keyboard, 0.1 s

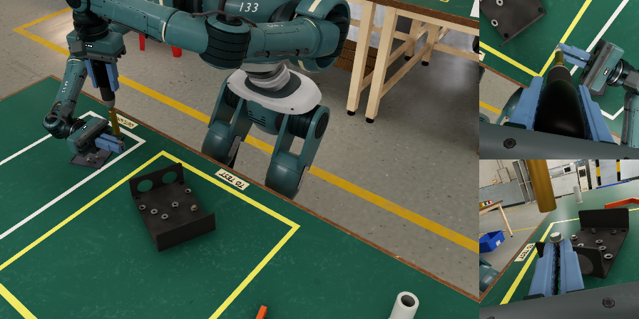R -317 751 922, 88 0 -47, -47 0 -88, 5. L -311 561 917, 0 100 2, -95 -1 32, 36. Base. Camera 867, -1 65 76, 100 1 0

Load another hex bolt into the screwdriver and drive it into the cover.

R> x5 L> f1 x36
